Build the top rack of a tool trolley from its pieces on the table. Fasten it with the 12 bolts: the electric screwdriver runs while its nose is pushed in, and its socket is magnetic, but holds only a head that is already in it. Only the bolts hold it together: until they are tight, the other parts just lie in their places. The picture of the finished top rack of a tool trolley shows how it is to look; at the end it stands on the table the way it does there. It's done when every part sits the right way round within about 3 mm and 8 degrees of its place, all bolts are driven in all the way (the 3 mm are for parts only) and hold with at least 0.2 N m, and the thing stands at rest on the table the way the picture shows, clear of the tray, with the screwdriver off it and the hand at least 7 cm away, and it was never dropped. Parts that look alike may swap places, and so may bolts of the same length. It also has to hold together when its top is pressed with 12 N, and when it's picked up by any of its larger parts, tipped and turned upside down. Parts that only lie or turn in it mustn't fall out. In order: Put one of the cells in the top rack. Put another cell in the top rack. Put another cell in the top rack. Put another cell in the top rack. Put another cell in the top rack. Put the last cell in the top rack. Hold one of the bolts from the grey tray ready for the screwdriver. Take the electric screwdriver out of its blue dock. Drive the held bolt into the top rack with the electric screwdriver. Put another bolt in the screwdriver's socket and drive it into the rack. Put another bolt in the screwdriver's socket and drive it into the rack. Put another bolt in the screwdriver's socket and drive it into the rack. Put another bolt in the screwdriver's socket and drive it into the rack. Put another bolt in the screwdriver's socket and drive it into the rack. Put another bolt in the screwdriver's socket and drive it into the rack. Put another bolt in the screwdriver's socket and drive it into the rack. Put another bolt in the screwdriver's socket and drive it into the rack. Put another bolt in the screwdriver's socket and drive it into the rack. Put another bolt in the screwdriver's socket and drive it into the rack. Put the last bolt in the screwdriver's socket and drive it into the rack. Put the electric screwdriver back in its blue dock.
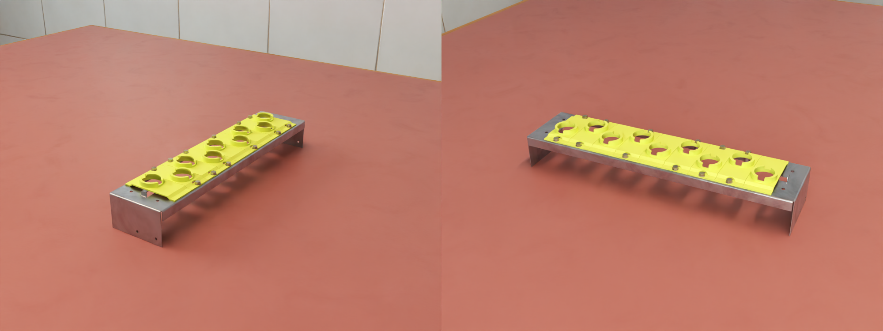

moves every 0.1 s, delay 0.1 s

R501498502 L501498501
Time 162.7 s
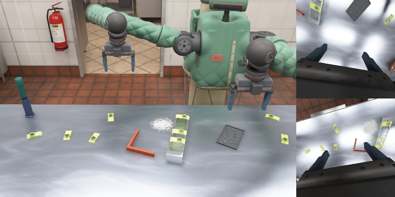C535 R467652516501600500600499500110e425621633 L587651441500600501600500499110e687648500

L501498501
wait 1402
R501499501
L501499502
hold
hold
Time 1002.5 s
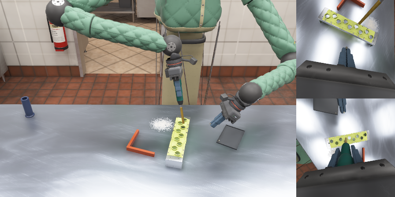C535 R535670493525593474478480405034e402591542 L569699476438578501501500600002e689665569

R508492480511505481500
R508493480512506481500
R509495481512505482500
R509497482512505483500
R508498484511504485500
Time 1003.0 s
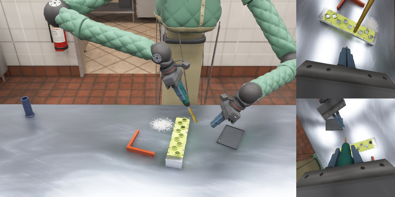C535 R539667483553584489467509406034e400596546 L569700476438578501501500600002e689665569

R507499487509503487500
R505498492506502491500
R503498496504502494500
R502498499e505504496
R501498500501500499500
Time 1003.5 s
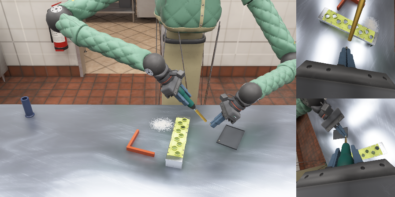C535 R541668477566575497466527410034e401601547 L569700476438578501501500600002e689665569

R501497501
hold
hold
hold
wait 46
R503499500
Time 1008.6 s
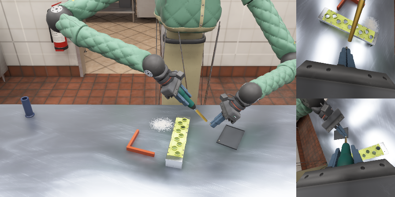C535 R541667477567575498466527410034e401601546 L569700476438578501501500600002e689665569

R506501500
R508503500
R509503499
R508503500
R506503500 L501498501
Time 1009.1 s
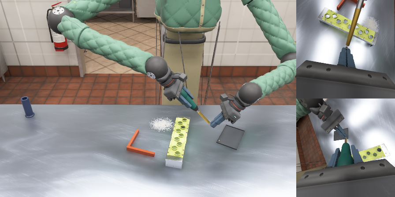C535 R545670476567575498466527410034e403602544 L569700476438578501501500600002e689665569

R504503501
R504502501
R504502501
R504502501
hold
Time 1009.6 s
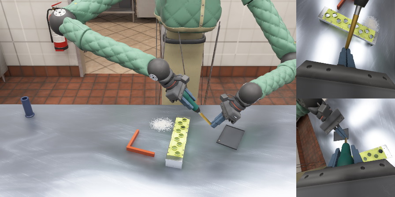C535 R546671476567575498467527410034e405603543 L570700476438579501501500600002e690665569

hold
hold
R500499502498499500500
R500498502491491500500
R500498502482480501500
R501498502475472501500
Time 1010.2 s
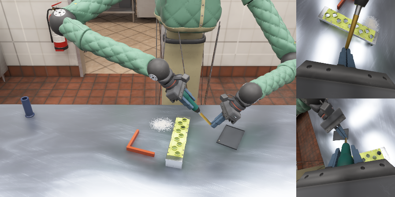C535 R546671477567574498479516404034e404604544 L570700476438579500501500600002e690665569

R502499503471467500500e505506498
R501499503472468500500
R500498502475471500500
R499498502483480500500
R499497501492491500500
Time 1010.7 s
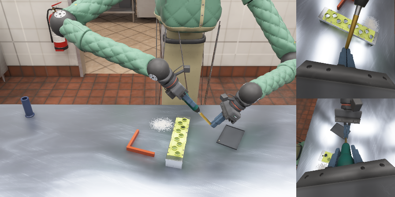C535 R545671477567574500528474408034e404606545 L570700476438578500501500600002e689665569

hold
R500497501
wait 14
R500497501499500500500
hold
hold
hold
hold
hold
hold
hold
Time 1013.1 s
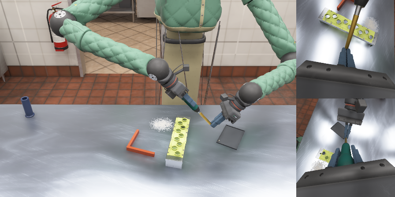C535 R545671477567574499530472409034e404606545 L569699476438578500501500600002e689665569

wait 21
L501499501500500500514
L501499501500500500508
hold
hold
hold
hold
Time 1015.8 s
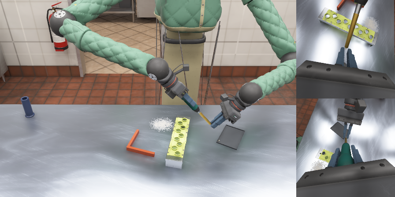C535 R545671477567574499530472409034e404605545 L570700476438578501501500600010e689665569

hold
R500497502 L502498501
R498495501500500501500 L504497502
R496493500501501502500 L507499502
R495493499502503505500 L508503502498502499500
R495493498503504509500 L509508503495507498500
R496494497504506512500 L508511504491513496500
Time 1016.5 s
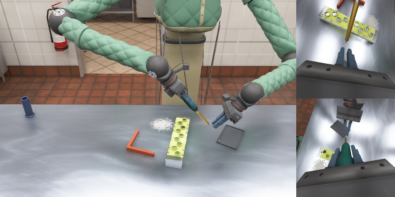C535 R543669476564577499529475408034e404603545 L572700477438579500503502600010e691664570

R497496496505508515500 L507513503486519494500
R498498496505509517500 L506512503483525493500
R498499495505509518500e524482473 L505510503481529492500e501488484
R498501495505510518500 L504508502481531491500
R500502495504510518500 L503507502481533491500
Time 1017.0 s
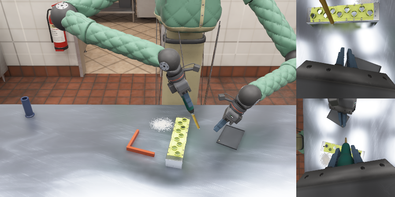C535 R541669474539592499520490402034e410594536 L575707478448586501543525587010e693661567

R501505496503510518500 L504507502483533491500
R501507496502511518500 L504507502484534491500
R501509496501510516500 L503506502485534491500
R501510497501508514500 L503506502486535490500e495485479
R501509499500505510500 L504505502487535490500
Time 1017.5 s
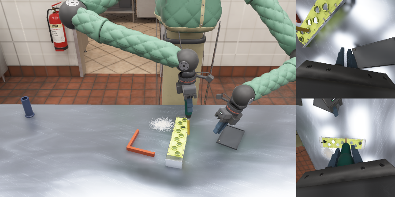C535 R541674470508600499502499400034e425588522 L577712478465594501589533531010e694652558

R500507500500503506500 L504505501488536491500
R499504501500502502500 L503507503490536491500
L502506503491536491500
R499499502 L503506502492537490500e491485478
L503506502494537490500
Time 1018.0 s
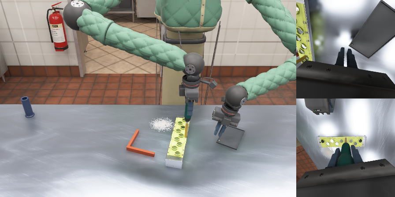C535 R541677470502600499499499400034e428588521 L578716479482598500592517464010e693645549

L503506502495536491500
L503507503496537491500
L504507502497534491500
L503507502498528493500
L503506501499521495500
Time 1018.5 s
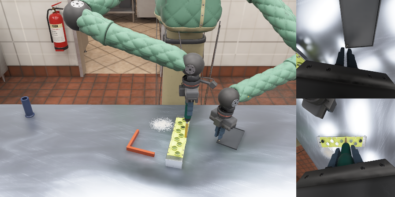C535 R541677470503600499499499400034e428588521 L580720480497600500556501417010e689639542

L502505501500512497500
L500502501500506498500
L500501502
hold
hold
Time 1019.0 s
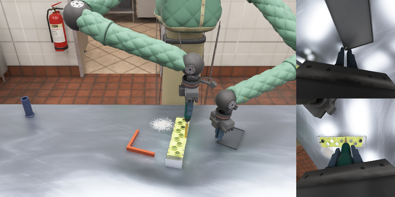C535 R541677470503600499499499400034e428588521 L581722480501600500546500411010e688638540

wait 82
R500499501 L500500501
R500501500 L500502501
R501503500 L500504501500501500500e495500496
R501504500 L500505501
R501504500 L500504500
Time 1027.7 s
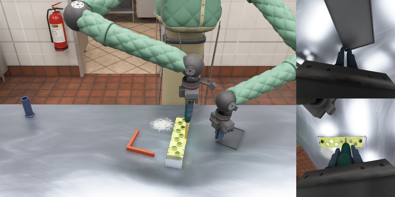C535 R542679470503600499499499400034e429590520 L581724480501600500545500411010e688638540

R500502499 L500504501
R500501499 L500503501
R500500500 L500502502500500500503
L500500502500500500503
R501499502 L501500501500500500495
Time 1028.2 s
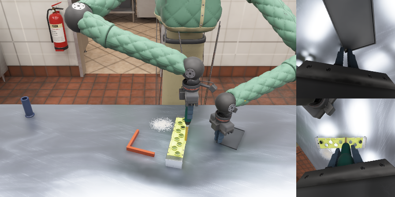C535 R542680469503600499499499400034e429590520 L581725480501600500545500411013e688639540

R501498503
R500498504
hold
R498499501
hold
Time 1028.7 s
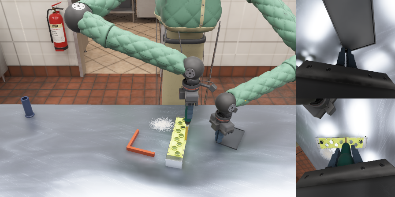C535 R541680470503600499499499400034e429591521 L581725480500600500545500411007e688639540

R499498499
R501498500
hold
R502498501
R501498502
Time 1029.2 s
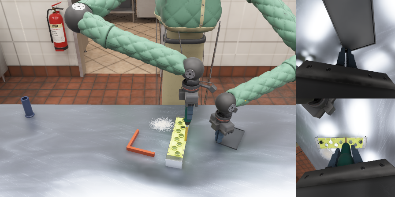C535 R542681469502600499499499400034e429591520 L581725480500600500545500411007e688639540

Re504500497
R498499502
hold
hold
hold
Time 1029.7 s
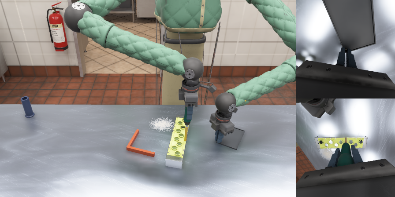C535 R541681470503600499499499400034e429590520 L581725480500600500545500411007e688639540

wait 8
R499499501 L501500502500497500500
L502500502500493500500
R499499501 L505499503500485500500
R501499500 L508499504500477500500
L510499504500470500500
